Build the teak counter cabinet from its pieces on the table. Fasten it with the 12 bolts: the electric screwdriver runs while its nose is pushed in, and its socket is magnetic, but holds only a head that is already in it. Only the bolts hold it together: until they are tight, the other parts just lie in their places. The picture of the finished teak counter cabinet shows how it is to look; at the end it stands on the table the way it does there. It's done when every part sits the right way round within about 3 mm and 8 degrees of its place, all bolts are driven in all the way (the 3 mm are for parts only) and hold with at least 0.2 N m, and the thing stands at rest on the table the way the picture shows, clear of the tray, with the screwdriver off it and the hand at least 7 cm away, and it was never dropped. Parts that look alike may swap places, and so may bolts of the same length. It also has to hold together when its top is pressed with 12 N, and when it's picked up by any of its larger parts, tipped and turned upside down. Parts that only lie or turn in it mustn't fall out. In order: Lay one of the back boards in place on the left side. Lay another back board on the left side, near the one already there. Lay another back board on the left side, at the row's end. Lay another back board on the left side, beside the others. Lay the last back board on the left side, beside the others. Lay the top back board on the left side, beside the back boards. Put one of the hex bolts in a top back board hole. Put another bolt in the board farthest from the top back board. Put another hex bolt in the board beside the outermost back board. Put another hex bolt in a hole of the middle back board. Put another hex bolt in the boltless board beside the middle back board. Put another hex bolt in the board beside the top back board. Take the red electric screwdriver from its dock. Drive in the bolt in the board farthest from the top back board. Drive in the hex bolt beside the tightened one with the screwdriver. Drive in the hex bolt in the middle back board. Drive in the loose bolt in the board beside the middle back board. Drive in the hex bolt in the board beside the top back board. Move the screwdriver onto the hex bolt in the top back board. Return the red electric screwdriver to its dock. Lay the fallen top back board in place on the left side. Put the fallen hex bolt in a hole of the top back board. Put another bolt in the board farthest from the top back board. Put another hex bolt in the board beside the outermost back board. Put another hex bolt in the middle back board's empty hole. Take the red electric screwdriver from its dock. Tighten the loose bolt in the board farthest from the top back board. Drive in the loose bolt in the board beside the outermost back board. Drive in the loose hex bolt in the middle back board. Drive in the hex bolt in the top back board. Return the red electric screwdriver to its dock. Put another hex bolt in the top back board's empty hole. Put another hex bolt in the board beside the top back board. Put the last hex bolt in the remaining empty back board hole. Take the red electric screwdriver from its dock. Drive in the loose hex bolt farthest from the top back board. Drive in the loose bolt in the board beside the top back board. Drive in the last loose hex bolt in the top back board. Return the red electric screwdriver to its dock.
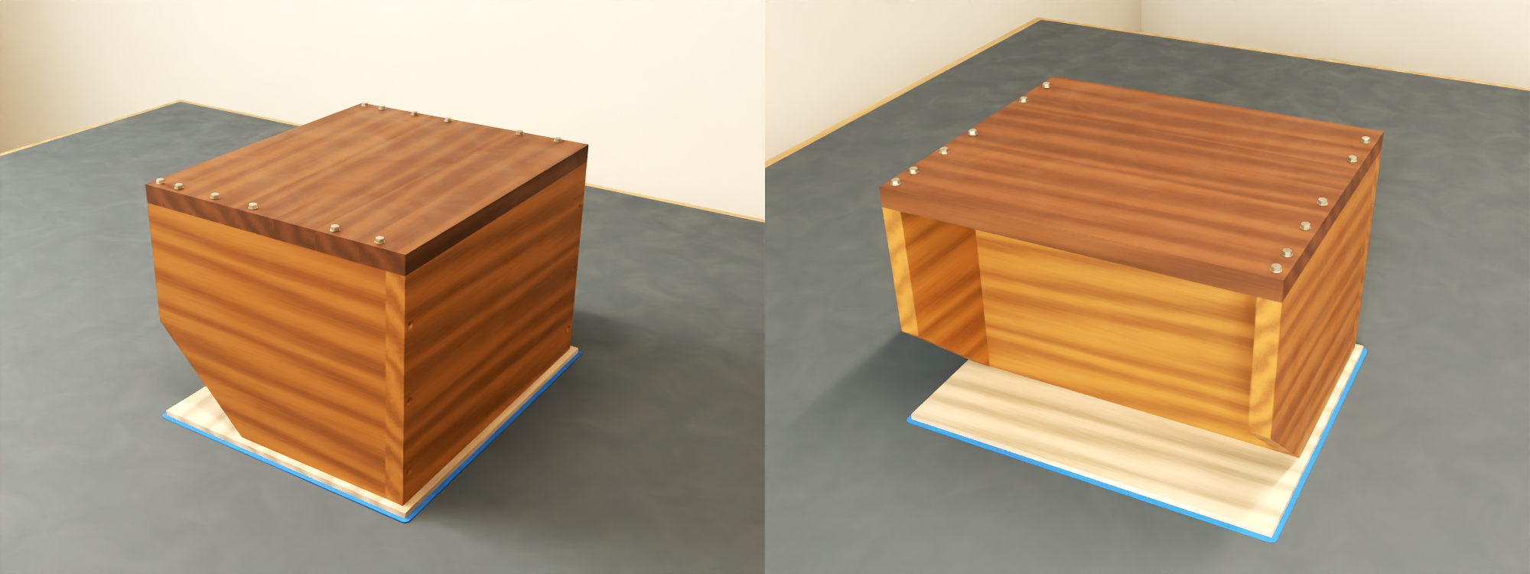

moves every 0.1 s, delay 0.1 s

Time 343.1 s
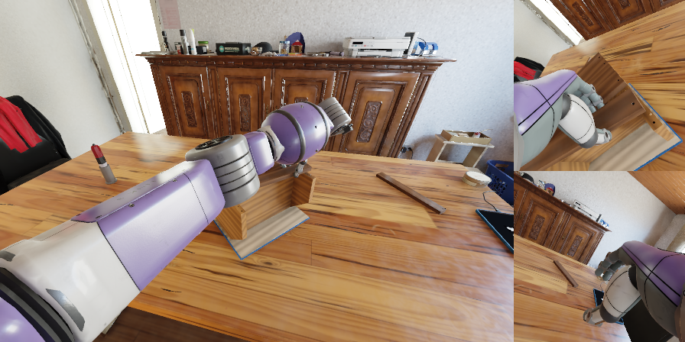C534 R630569287512585551539448576059t515509624i524583626m506584625r490540566e613532169 L528590384492599494551499414030t514477624i523433625m506432625r490457555e488544315 E527533

hold
L500500500
Lt505463486i498520494m500521491
hold
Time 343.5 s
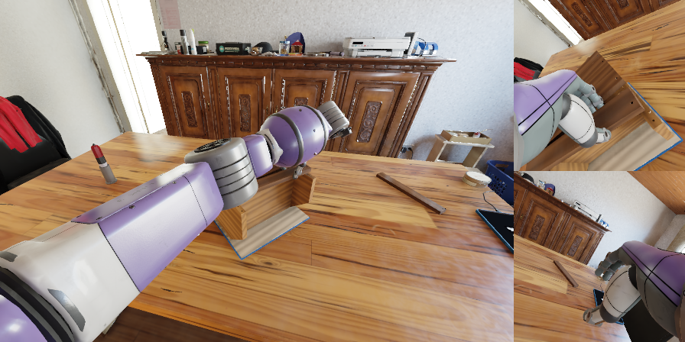C534 R630569287512585551539448576059t515509624i524583626m506584625r490540566e613532169 L528591384492600494551499414027t514475624i523434625m506433624r490457555e487545315 E527533

Lt505462485m499520491
L501500500
hold
hold
hold
hold
hold
hold
Lt506461485
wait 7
Lt507461485
hold
Li498520493
hold
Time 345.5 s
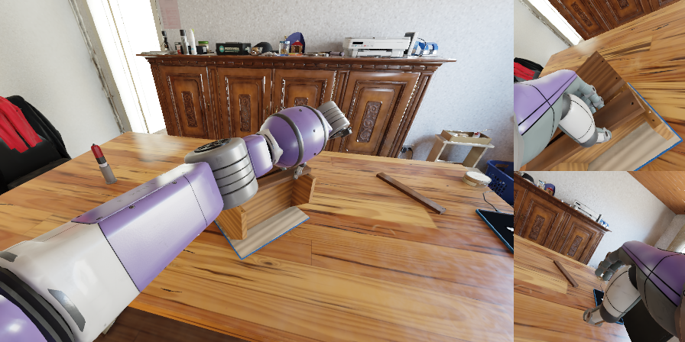C534 R630569287512585551539448576059t515509624i524583626m506584625r490540566e613532169 L528591384492600494551499414027t514476624i524435625m506434625r490457555e488545315 E527533

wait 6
L501500501500500501500
L500500501499499502500
L500500501
L500501502500499502500
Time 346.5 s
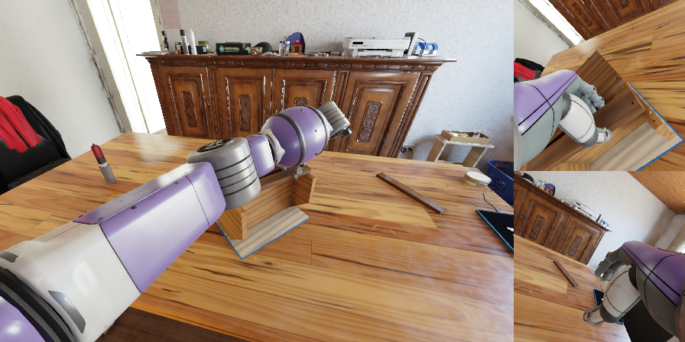C534 R630569287512585551539448576059t515509624i524583626m506584625r490540566e613532169 L527591385490599494551500414027t515476624i524435625m506434625r490457555e489545314 E527533

L500502502
L500502501
L500502501t507461484
L500503500
